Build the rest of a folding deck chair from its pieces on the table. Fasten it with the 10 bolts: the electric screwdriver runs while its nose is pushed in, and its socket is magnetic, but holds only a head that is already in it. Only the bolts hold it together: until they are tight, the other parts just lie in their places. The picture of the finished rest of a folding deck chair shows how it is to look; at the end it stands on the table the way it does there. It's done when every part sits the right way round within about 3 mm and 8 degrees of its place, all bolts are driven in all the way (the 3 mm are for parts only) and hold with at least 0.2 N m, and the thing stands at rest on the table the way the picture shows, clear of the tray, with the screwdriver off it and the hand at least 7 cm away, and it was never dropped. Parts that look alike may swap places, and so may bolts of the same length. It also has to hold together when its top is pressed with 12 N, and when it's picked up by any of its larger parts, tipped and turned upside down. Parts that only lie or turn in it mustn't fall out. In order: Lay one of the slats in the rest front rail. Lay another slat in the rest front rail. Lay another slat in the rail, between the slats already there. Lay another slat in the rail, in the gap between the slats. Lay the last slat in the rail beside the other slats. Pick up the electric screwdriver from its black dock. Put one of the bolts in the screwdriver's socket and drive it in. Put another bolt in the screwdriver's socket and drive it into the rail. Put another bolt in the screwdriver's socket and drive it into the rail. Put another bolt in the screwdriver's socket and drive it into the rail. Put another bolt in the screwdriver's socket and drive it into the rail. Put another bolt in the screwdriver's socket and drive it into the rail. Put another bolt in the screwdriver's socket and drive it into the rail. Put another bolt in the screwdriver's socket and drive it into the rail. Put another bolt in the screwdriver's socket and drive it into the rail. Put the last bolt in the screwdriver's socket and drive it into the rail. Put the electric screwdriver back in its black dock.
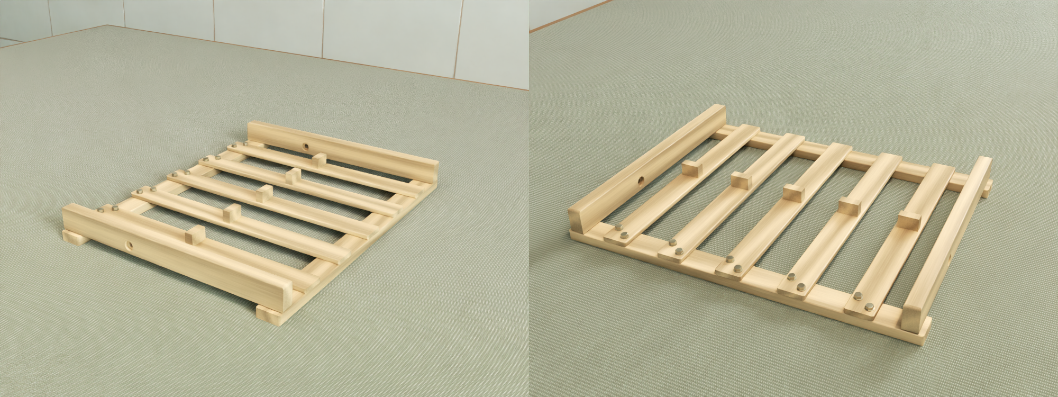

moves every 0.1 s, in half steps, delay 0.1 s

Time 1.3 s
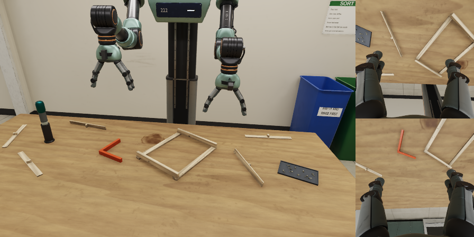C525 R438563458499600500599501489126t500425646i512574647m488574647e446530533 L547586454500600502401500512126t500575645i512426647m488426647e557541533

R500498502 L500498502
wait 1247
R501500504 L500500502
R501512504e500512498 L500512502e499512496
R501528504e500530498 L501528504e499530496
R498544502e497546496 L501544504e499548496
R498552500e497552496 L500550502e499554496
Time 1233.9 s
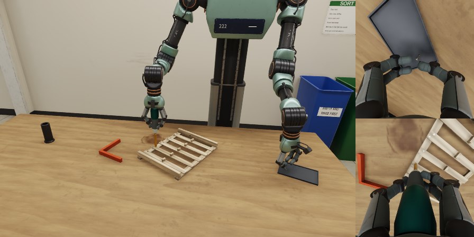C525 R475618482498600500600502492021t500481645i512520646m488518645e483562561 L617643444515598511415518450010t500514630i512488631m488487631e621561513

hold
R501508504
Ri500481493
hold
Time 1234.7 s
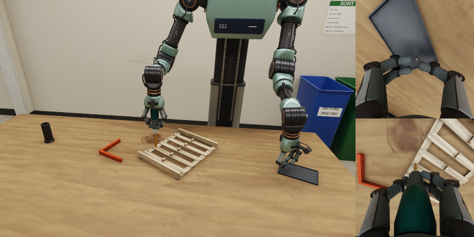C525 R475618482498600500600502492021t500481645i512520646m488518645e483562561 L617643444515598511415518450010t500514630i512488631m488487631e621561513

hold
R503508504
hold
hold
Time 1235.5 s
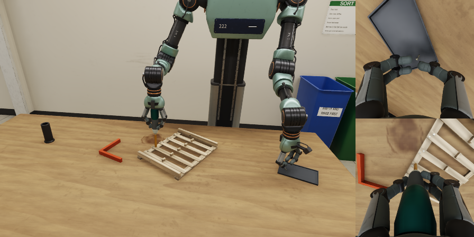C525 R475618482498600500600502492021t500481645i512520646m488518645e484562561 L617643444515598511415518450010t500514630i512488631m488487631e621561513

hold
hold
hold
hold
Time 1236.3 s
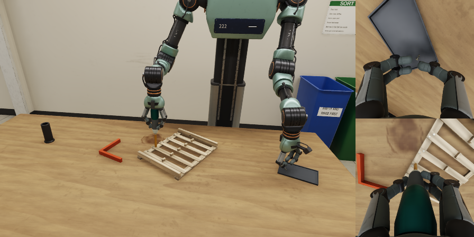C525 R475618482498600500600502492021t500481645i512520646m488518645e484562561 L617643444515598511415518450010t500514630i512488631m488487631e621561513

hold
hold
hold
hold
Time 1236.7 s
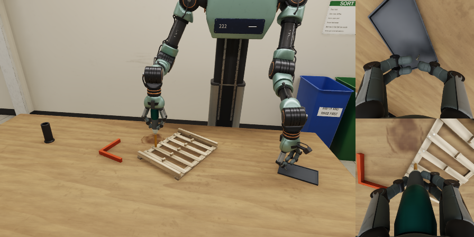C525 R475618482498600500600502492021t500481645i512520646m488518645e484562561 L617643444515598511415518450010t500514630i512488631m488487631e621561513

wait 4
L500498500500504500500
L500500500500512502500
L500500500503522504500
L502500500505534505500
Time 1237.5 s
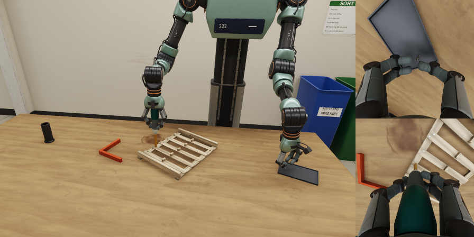C525 R475618482498600500600502492021t500481645i512520646m488518645e484562561 L617643444515598510413518453010t500514630i512488631m488487631e621561513

L502500500505542505500
L502500500505546507500
L500502500505546507500
L500500498505548507500
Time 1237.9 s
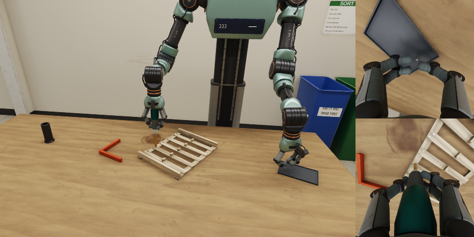C525 R475618482498600500600502492021t500481645i512520646m488518645e484562561 L617644444514599510404516479010t500514630i512488631m488487631e622561513

L500500500503548508500
L502500500503548508500
L502502500503546506500
L502502500505546505500
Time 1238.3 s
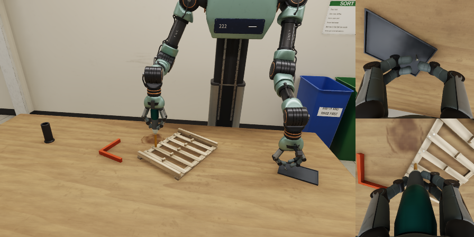C525 R475618482498600500600502492021t500481645i512520646m488518645e484562561 L617644443512599509401511513010t500514630i512488631m488487631e623561514

L502502500505546505500
L502500500503546506500
L500500500503548506500
L500500500503548506500
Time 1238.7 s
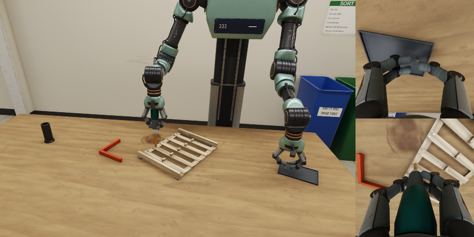C525 R475618481498600500600502492021t500481645i512520646m488518645e484562561 L617645443511599508411506544010t500514630i512488631m488487631e623562514

L500500498503548506500
L502500498501548506500
L502502500501546506500
L500502500503546506500
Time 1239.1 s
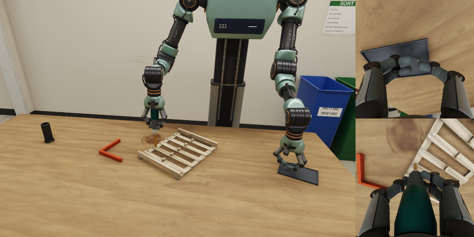C525 R475618482498600500600502492021t500481645i512520646m488518645e484562561 L617645442509599506431502572010t500514630i512488631m488487631e624562515

L500500500503546506500
L500500500501548506500
L502500500501548504500
L502500500501548504500
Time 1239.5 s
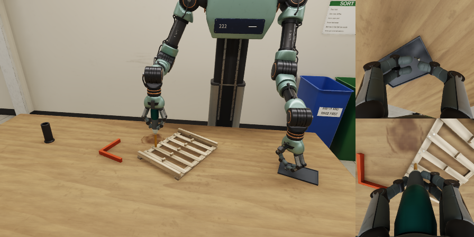C525 R475618482498600500600502492021t500481645i512520646m488518645e484562561 L616646442507600505454499589010t500514630i512488631m488487631e625562515

L502500498501548504500
L502502500501546504500
L500502500501546504500
L500502500501546504500
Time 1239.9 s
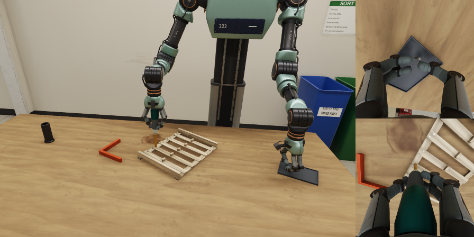C525 R475618482498600500600502492021t500481645i512520646m488518645e484562561 L616646441506600503491498600010t500514630i512488631m488487631e626562515

L502500500499546504500
L502500500499548504500
L500500500499548504500
L500500500498546502500
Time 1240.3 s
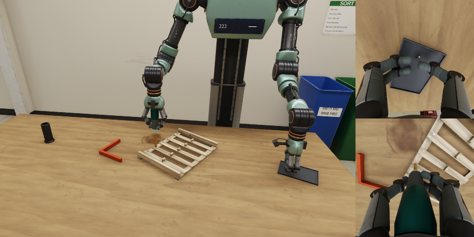C525 R475618482498600500600502492021t500481645i512520646m488518645e484562561 L616647441504600501525498597010t500514630i512488631m488487631e627563516

L500504500498542502500
L500510500500532502500
L500512500500520502500
L500510500
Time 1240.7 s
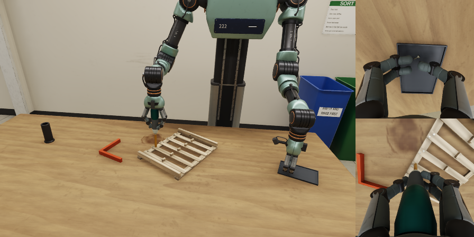C525 R475618482498600500600502492021t500481645i512520646m488518645e484562561 L616647442502600499550499587010t500514630i512488631m488487631e628563516

L500508500
hold
hold
hold
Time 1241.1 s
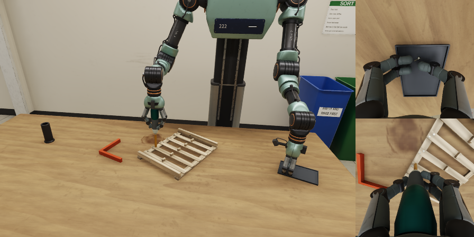C525 R475618482498600500600502492021t500481645i512520646m488518645e484562561 L616650441501600500555500584010t500514630i512488631m488487631e628562515

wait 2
L500500502
L500502502
hold
L500502500
L500504500
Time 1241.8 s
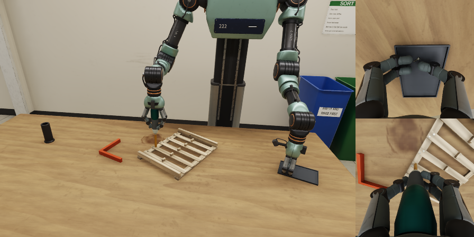C525 R475618482498600500600502492021t500481645i512520646m488518645e484562561 L616650441501600500555500584010t500514630i512488631m488487631e628562515

L500504500
L500504502t500495500i500505500m500505500
hold
hold
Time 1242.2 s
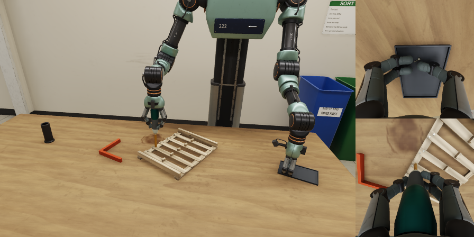C525 R475618482498600499600502492021t500481645i512520646m488518645e484562561 L616650441501600499555500584005t500512629i512490630m488490630e628562514

Lt500497500i500504500m500505500
L501502504t500497500i500504500
Lt500497500
Lt500500499i500501500m500501500
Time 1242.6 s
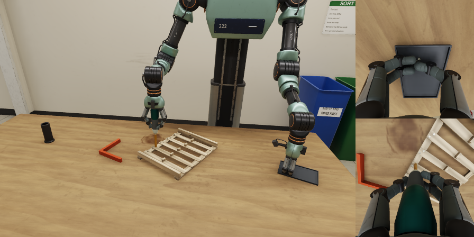C525 R475618482498600500600502492021t500481645i512520646m488518645e484562561 L616651441501600499555500584000t500507629i512495630m488495630e628562514

L500502502t500498499i500502499m500502499
Lt500496497i500503498m500503498
Lt500497498i500503499
Lt500499500i500501500m500501500
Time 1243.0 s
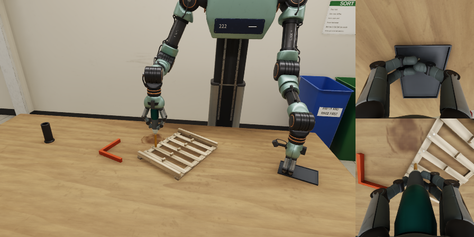C525 R475618482498600500600502492021t500481645i512520646m488518645e484562561 L616651441501600499555500584000t500506628i512496629m488496629e628562514

Lt500499500
Rt500522490
hold
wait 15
L500498502500502500500
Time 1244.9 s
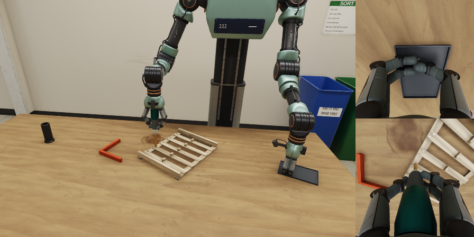C525 R475618482498600500600502492021t500481645i512520646m488518645e484562561 L616651441501600499555500584000t500506628i512496629m488496629e628562514

L500494502
L500488502
L500482500t500498499
L500480502
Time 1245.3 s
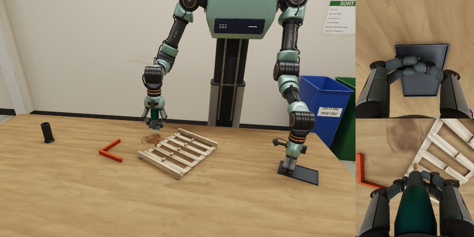C525 R475618481498600500600502492021t500481645i512520646m488518645e484562561 L616650441501600499555500583000t500506628i512496630m488496630e628562515

L498478502
L492474501501492504500i500502499
L482470499501484508500
Ri500480492 L467470495505470517500
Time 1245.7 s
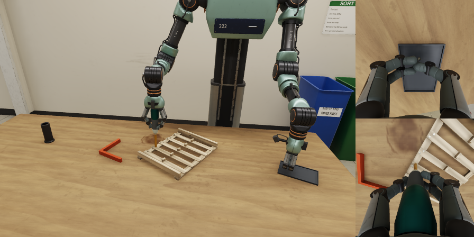C525 R475618482498600500600502492021t500481645i512520646m488518645e484562561 L615645441500600500552501585000t500506628i512496630m488496630e628563517

L451476496508458525500
L442482495513450528500
Rm500485495 L437484496515446530500
L436484494517446532500
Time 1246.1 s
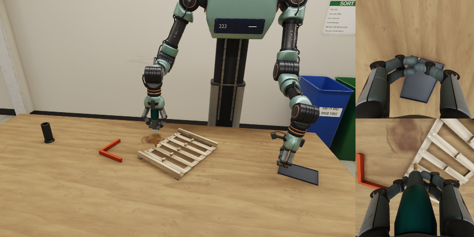C525 R475618482498600500600502492021t500481645i512520646m488518645e484562561 L605640440482598504525501597000t500506628i512496630m488496630e628562515

L434484494522446533500
L436486494526446532500
L439486496527448530500
L437486496529448530500
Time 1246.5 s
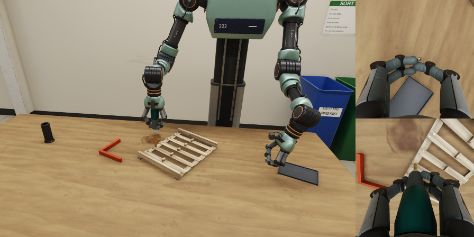C525 R475618482498600500600502492021t500481645i512520646m488517646e484562561 L593637439462592507492489599000t500506628i512496630m488496630e627561511

L437486496533452529500
L439486496535456529500
L444486495533460527500
L455490497528468522500
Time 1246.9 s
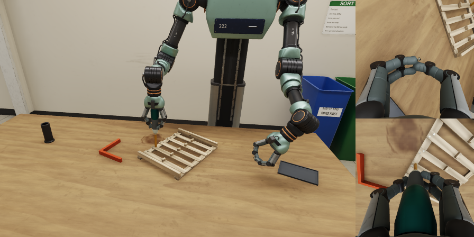C525 R475618481498600500600502492021t500481645i512520646m488517646e484562561 L578634437439578510462459583000t500506628i512496630m488496630e626558506

L469492497518480513500
L484494501509490507500
hold
Lt500498499i500502499m500502499
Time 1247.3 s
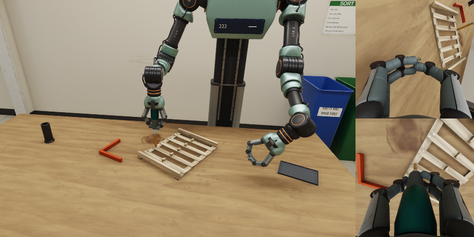C525 R475618481498600500600502492021t500481645i512520646m488517646e484562561 L573633437431571510455446572000t500506628i512496630m488496630e625556503

Lt500497498i500503499
Lm500503499
Lt500496498
Li500504498m500503498
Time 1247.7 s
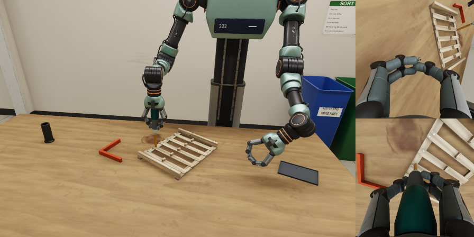C525 R475618481498600500600502492021t500481645i512520646m488517646e484562561 L573633437431571510455446572000t500506628i512497630m488497630e625556503

Lt500495497m500503498
Lt500495497i500505498m500504498
Lt500494496i500505497
Lm500504498
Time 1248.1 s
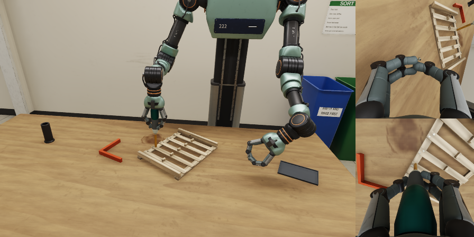C525 R475618482498600500600502492021t500481645i512520646m488517646e484562561 L573633437431571510456447572000t500505629i512497630m488497629e625556503

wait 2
Lm500504498
Lt500493496i500506497
Lm500505497
hold
Lt500494496i500505497m500503498
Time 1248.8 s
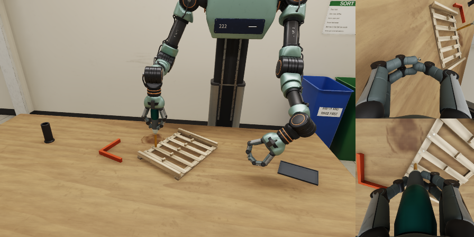C525 R475618482498600500600502492021t500481645i512520646m488517646e484562561 L573633437431571510456447572000t500505629i512497630m488498629e625556503

Lt500495496i500504497
hold
Li500505497
Lt500494496m500504498
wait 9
Rm500485494
Rt500522491
hold
hold
hold
hold
hold
hold
hold
R501506504
R499500504500500498500
R495494505501500494500
R483496505499500484500
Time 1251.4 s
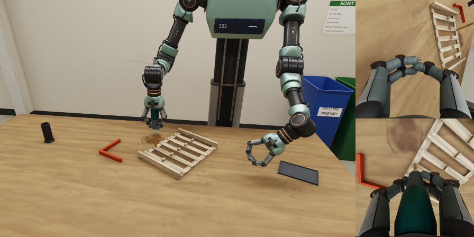C525 R475618481498600500600502492021t500480645i512520646m488517645e483562561 L573633437431571510456447572000t500505629i512497630m488498630e625556503

R469502507498500474500
R461506508497500466500
R459508509496500462500
R459510509498500462500
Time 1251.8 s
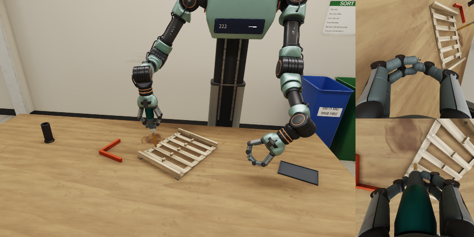C525 R470618482514599498599486493021t500481645i512520646m488517645e472556562 L573633437431571510455447572000t500505629i512497630m488498630e625556503

R459512509498500462500
R464512506499500466500
R469512507497500470500
R481508505498500478500
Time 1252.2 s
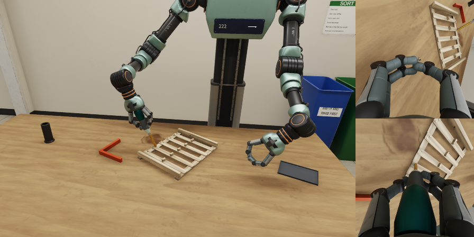C525 R462620483540592496591460493021t500481645i512520646m488517645e463549559 L572633437431572510455447572000t500505629i512497630m488498630e625556503

R489502506498500486500
R495492505499500492500
R499484504
R502478502
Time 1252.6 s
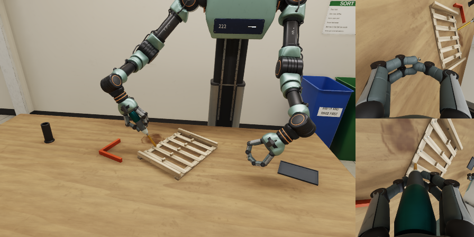C525 R459621483550586495586449493021t500480645i512520646m488517645e462548556 L572633437431572510455447572000t500505629i512497630m488498630e625556503

R508480499
R519478493500500498500
R534474484
R557470475497500496500
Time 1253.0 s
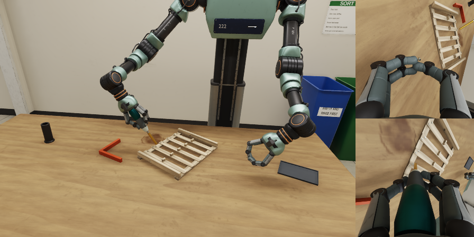C525 R460617483552585495585448493021t500480645i512520646m488517645e461547557 L572633437431572510455447572000t500505629i512497630m488498630e625556503

R574470468495500495500
R585472464495502493500
R591474461494502491500
R592474457494502491500
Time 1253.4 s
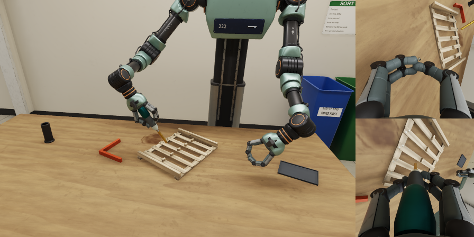C525 R473612476555583492583445494021t500480645i512520646m488517645e465551556 L572633437431572510455447572000t500505629i512497630m488498630e625556503

R592476455494500491500
R592476457497500492500
R595478458495502493500
R594478456495502493500
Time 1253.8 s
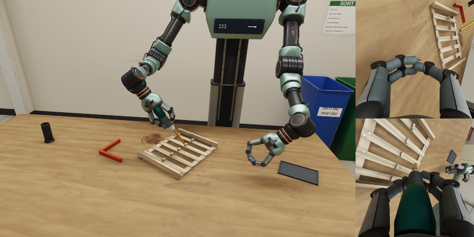C525 R492608467560580489580440495021t500480645i512520646m488517645e475557551 L572633437431572510455447572000t500505629i512497630m488498630e625556503

R593480459494502491500
R597476458494502491500
R593478461495502493500
R593478459495500493500
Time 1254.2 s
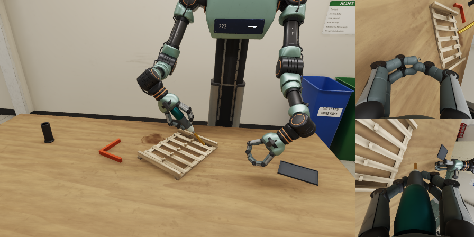C525 R512605458564575486576435496021t500480645i512520646m488517645e488562545 L572633437431572510455447572000t500505629i512497630m488498630e625556503

R589478459495500493500
R581480463495502493500
R568484469497502494500
R551486478497502494500
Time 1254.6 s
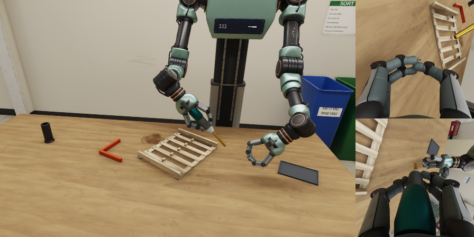C525 R528601450567572483573432498021t500480645i512520646m488517645e502564538 L573633437431572510455447572000t500505629i512497630m488498630e625556503

R532488487
R514494498
R504494501
hold
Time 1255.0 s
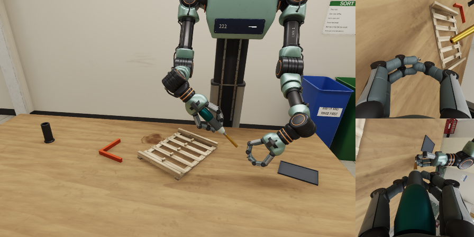C525 R537599445569570481571429499021t500480645i512520646m488517645e508564535 L573633437431571510455447572000t500505629i512497630m488498630e625556503

R500496502
hold
hold
hold
hold
hold
Rm500486495
hold
hold
hold
hold
Rt500523490
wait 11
R500498502
R508504501508510499500
R518514497517520495500 L498496502
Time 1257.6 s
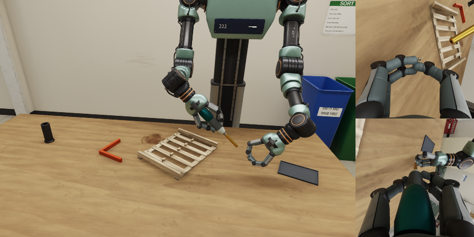C525 R538599445569570481571429499021t500480645i512520646m488517646e508564535 L573633437431571510455447572000t500505629i512497630m488498630e625556503

R530524495527532494500 L497494505
R535530492529536493500 L495492505
R528524496522526496500 L495492505
R518514499512514498500 L495492505
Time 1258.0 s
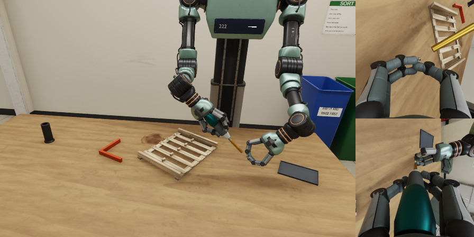C525 R542604444568570479565429474021t500480645i512520646m488517646e513564535 L572633437431571510455447572000t500505629i512497630m488498630e624557504

R506502501 L497494505
L497494505
hold
L500496502
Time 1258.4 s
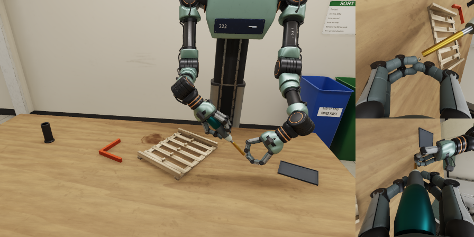C525 R545607443568570479562430466021t500480645i512520646m488517646e515564535 L571632437431571510455446572000t500505629i512497630m488498630e624557505

hold
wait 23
L498496502
L494496501
L492494499
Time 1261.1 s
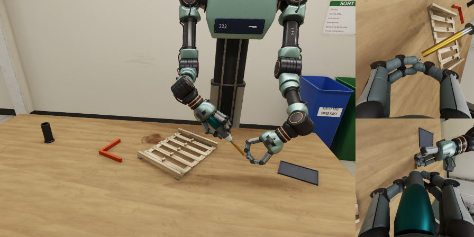C525 R545607443568570479562430466021t500480645i512520646m488517646e515564535 L571631437431571510456447572000t500505629i512497630m488498630e624557505

L492494499
L494492501
hold
L499494504
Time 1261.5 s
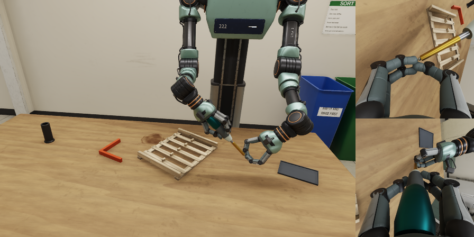C525 R545607443568570479562430466021t500480645i512520646m488517646e515564535 L569631437431572510455447572000t500505629i512497630m488498630e623557504

L497494505
hold
hold
hold
